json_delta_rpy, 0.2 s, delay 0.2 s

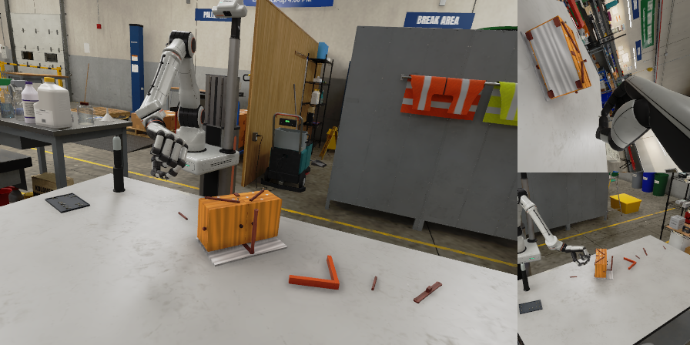R 584 443 194, 55 32 -77, -8 94 34, 0, tips 24 56 154, 26 77 156, 9 62 101, -14 57 90, -30 57 81. Base. Camera 1132 1136 503, -80 -52 -30, -56 82 10

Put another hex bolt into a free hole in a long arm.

{"arm": {"position": {"x": -15.4, "y": 29.5, "z": 3.0}, "rotation": {"roll": -2.7, "pitch": -1.2, "yaw": 7.8}}}
